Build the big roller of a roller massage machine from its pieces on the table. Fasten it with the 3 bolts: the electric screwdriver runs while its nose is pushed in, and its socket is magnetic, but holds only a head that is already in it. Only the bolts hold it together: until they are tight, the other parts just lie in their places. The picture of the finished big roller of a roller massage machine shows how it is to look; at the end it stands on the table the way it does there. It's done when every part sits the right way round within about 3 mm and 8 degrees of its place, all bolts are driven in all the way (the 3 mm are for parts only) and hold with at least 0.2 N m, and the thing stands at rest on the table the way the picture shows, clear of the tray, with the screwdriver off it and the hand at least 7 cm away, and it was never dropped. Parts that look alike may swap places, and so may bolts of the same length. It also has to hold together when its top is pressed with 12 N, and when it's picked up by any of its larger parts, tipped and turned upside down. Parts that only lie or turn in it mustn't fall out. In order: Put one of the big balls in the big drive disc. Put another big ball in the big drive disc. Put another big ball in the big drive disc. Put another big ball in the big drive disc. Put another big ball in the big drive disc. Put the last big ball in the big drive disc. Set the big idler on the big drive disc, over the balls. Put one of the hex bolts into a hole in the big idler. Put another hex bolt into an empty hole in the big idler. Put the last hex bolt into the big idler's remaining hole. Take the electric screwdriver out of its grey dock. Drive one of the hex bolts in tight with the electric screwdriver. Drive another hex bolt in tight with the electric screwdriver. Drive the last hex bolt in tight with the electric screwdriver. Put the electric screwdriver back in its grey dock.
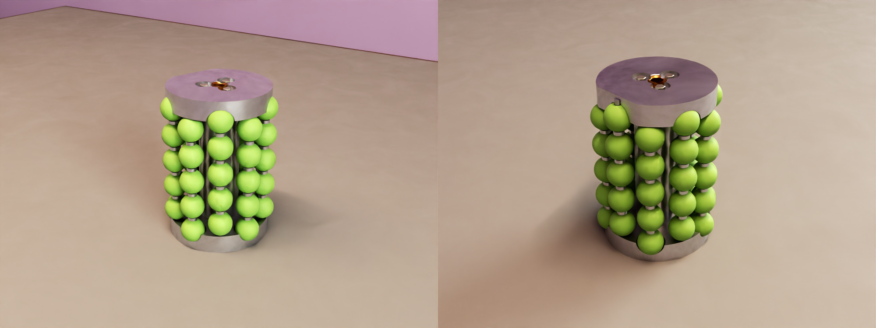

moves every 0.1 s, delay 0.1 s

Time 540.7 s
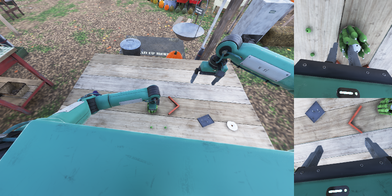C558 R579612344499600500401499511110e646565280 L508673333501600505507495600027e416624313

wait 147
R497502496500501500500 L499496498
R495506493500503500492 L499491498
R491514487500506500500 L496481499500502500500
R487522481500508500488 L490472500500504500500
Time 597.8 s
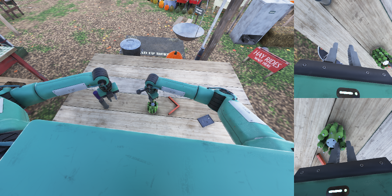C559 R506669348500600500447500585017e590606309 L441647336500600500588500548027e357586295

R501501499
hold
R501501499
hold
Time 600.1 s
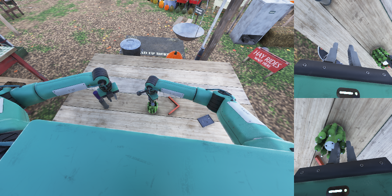C559 R506673349499600500447500585027e590608309 L441647336500600500588500548027e357586295

hold
hold
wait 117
R501495499
R501490499500500500505
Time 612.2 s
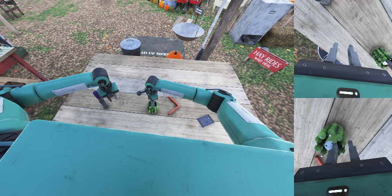C559 R506673349500600500447500585027e590608309 L441647336500600500588500548027e357586295

R507481498
R515473495500500500503
R530477492500499500500e529492493
R545489488500498500505
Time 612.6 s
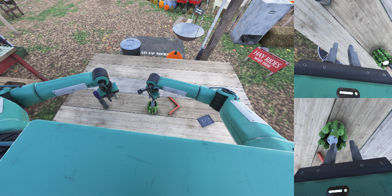C559 R510665348499600500447499585034e597604308 L441647336500600500588500548027e358586295

R553499484500498500500
R554502483500498500505
R553503484500498500500
R553504485499498500505
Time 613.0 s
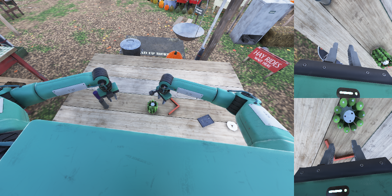C559 R531664342499600501444499583044e616601298 L440647336500600500588500548027e357586295

R553504485499498500500
R553504485500498500506
R553504485500498500500
R552504485500498500505
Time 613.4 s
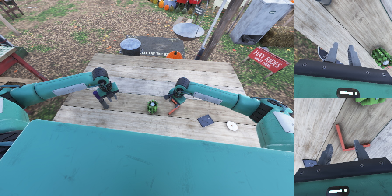C559 R553666336499600501442499581055e633596284 L440647336500600500588500548027e357586295

R552503485500498500500
R553503485500498500505
R553504485500498500500
R553504484500498500506
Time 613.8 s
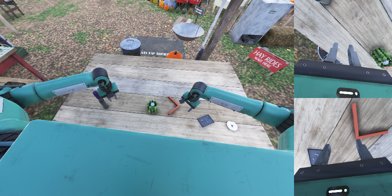C558 R575668331499600501440499580065e646590269 L440647336500600500588500548027e357586295

R553502484
R553500485500498499505
R553501485
R552503486500498500505
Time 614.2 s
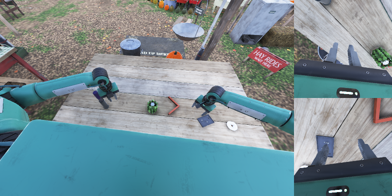C558 R598669325499600501437499578076e654582254 L440647336500600500588500548027e357586295

R552503486500498500500
R551503485500498500506
R552502485500498500500
R553501485500498500505
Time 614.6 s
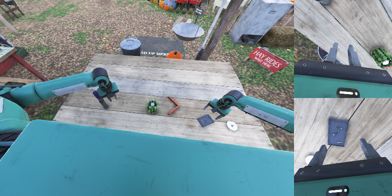C558 R620671319499600501435499576087e658574242 L440647336500600500588500548027e357586295

R553502485500498499500
R552503485500498499505
R552503485500498500500
R554503485500498500505
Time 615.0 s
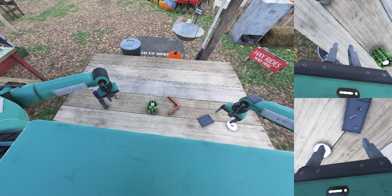C558 R642672314499600501433499574097e660569233 L440647336500600500588500548027e357586295

R553505485
R551508485500498500500
R539517488
R524526493500499499500
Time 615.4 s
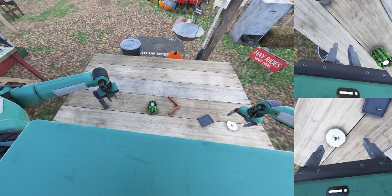C558 R665675308499600501431498572102e660568231 L440647336500600500588500548027e357586295

R511525497
R504517499500500499505
R500508500
R499502499500500500497
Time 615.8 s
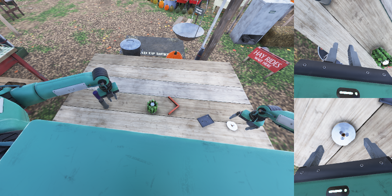C558 R669685307499600501430499572107e659572233 L440647336500600500588500548027e357586295

hold
hold
hold
hold
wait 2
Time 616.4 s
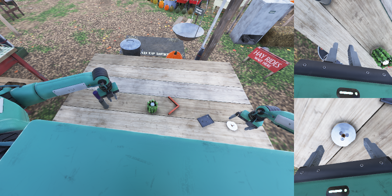C558 R669685307499600501430499572104e659572234 L440647336500600500588500548027e357586295

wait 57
R498501499500500500503
R497504498
R496510498500500499494
R495518498e498507510
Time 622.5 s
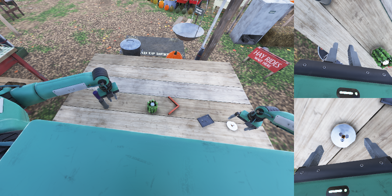C558 R668687307499600501430499572098e659573234 L440647336500600500588500548027e357586295

R494521498
R497517499
R498513498
R499509499
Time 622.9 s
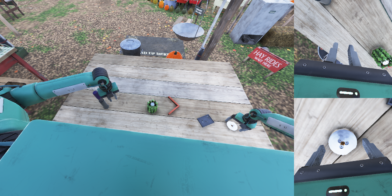C558 R667695306500600501430499572098e658576238 L440647336500600500588500548027e357586295

R499506499
hold
hold
R500498499500500500460
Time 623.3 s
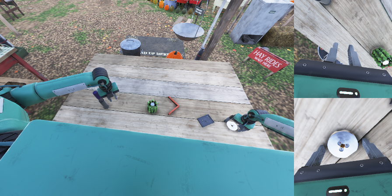C558 R667697306500600501431499572098e658578238 L440647336500600500588500548027e357586295

R500498499500500500460
R499499500500500500460
R499499500500500500490
R499499500500500500490
R499499499500500500490
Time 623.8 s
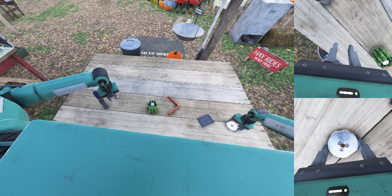C558 R667697306499600500430499572076e658578239 L440647336500600500588500548027e357586295

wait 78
L499499499500500500504
R499496500 L502501499501497498500
R499491500 L505504499501494494510
R500481500 L511510498502489488500
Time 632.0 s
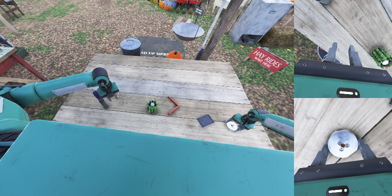C558 R667697306499600500430499572076e658577238 L441647336502600501586498550040e356586294

R499469499 L518515498502483481511
R494460500501504500500 L522518498501479476500
R485454502501509500500 L523519499500477474511
R474461505500516500500 L523519499498477473500
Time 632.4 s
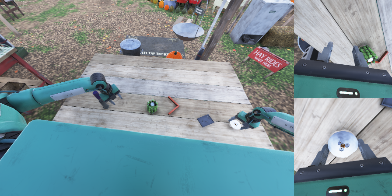C558 R665684306499600501433499575076e660569232 L449654336529596506567476570061e352589286

R463475508500523500500 L523519498496479473511
R457487509500527500500 L524518498495480472500
R454491509500528500500 L525517497493480472511
R454491509500529501500 L525517495490482471500
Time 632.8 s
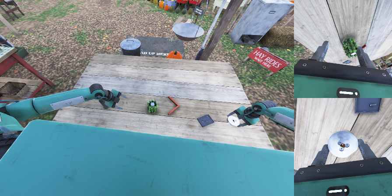C558 R650674310500600501462499592076e660568232 L460662336560579514530462587083e351594278

R455491509500529501500 L524517495489484471511
R456492509500528500500 L523517497488485471500
R456492508500527500500 L522516499487487472500e519549471
R456493508500528500500 L522517499487489472511
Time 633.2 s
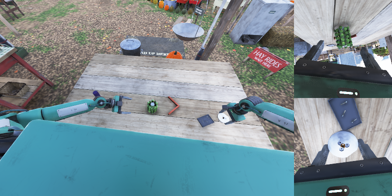C558 R632671313500600500502500600076e659572237 L470669334584552519495473596096e356608271

R457493508500528500500e496511520 L523518498486491472500
R456494509500528500500 L523519500488493475503
R455493510501528500500 L522520502491496482500
R454494510500529500500 L518517503495498491500
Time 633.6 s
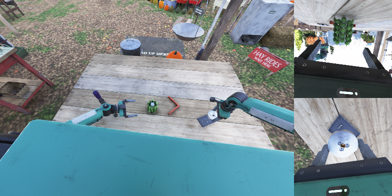C558 R613668318500600500542500591076e657577245 L479677335595522523478496597110e373631257

R455493509500529500500 L513511503498499497500
R455492509500528500500 L507506501
R455491508501528500500
R455491508500529500500
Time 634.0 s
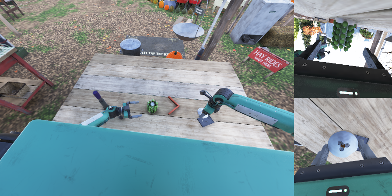C558 R594666321500600500575500566076e653585256 L484681336596518523477500597110e378635257

R456491508500529500500
R456493508500528500500e481519531 L500499499
R455493508501528500500
R455492509501528500500
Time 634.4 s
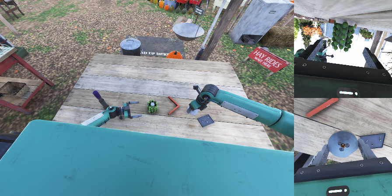C558 R576663325500600500595500530076e645593268 L485681336596518523477500597110e377635257

R456492509500529500500
R457492509500529500500
R457491509500528500500
R456490508501528500500
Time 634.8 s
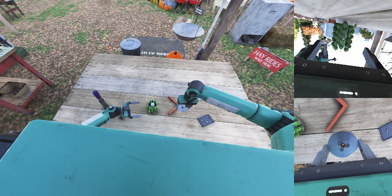C558 R558659329500600499599500489076e633602280 L485681336596518523477500597110e377635257

R455492508501528500500
R456493508500529500500
R457492508500529500500
R456492508501528500500
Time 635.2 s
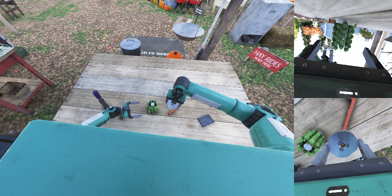C558 R539657333500600499586499449076e618610290 L485681336596518523477500597110e378635257

R456492509501528500500
R455492509501528500500e459504525
R455491508501528500500e461496527
R456493508501528500500
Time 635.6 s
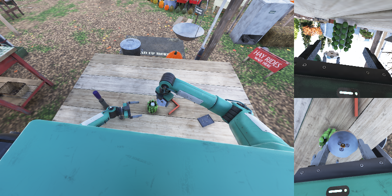C558 R520654337501600500559499419076e601613300 L485681336596518523477500597110e378635257

R458500508500528500500
R467510506500522500500
R481521503501513501500
R493525501501506501500
